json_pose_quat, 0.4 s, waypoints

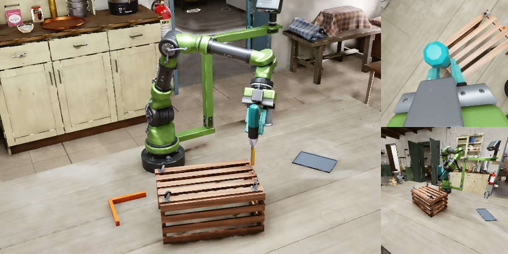R 423 146 302, 42 -43 -80, -71 -70 1, 29. Camera 1514 -548 981, -81 36 -46, 42 90 -4
{"arm": {"position": [0.423, 0.146, 0.302], "rotation": [0.125, 0.875, -0.363, 0.293], "gripper": 0.029}}

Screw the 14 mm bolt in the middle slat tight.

{"arm": {"position": [0.422, 0.146, 0.291], "rotation": [0.125, 0.875, -0.363, 0.294], "gripper": 0.000}}
